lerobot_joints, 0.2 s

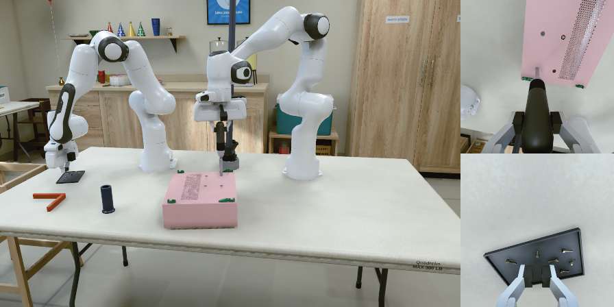R joints -22 23 -33 147 45 18 -7, 248 -740 42, 0 0 -100, -100 -1 0, 11. L joints 35 -13 10 139 3 53 63, 381 36 290, 0 1 -100, 34 -94 0, 32. Camera 1748 316 617, -94 -17 -29, -17 99 -1
{"right_j1.pos": -22.3, "right_j2.pos": 23.4, "right_j3.pos": -32.8, "right_j4.pos": 147.1, "right_j5.pos": 44.8, "right_j6.pos": 17.8, "right_j7.pos": -6.8, "right_grip.pos": 13, "left_j1.pos": 34.7, "left_j2.pos": -12.8, "left_j3.pos": 10.4, "left_j4.pos": 139.3, "left_j5.pos": 2.8, "left_j6.pos": 53.3, "left_j7.pos": 63.2, "left_grip.pos": 40}

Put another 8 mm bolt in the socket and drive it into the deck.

{"right_j1.pos": -22.3, "right_j2.pos": 23.4, "right_j3.pos": -32.8, "right_j4.pos": 147.1, "right_j5.pos": 44.8, "right_j6.pos": 17.8, "right_j7.pos": -6.8, "right_grip.pos": 13, "left_j1.pos": 34.6, "left_j2.pos": -12.6, "left_j3.pos": 10.4, "left_j4.pos": 139.8, "left_j5.pos": 2.8, "left_j6.pos": 52.6, "left_j7.pos": 63.3, "left_grip.pos": 0}
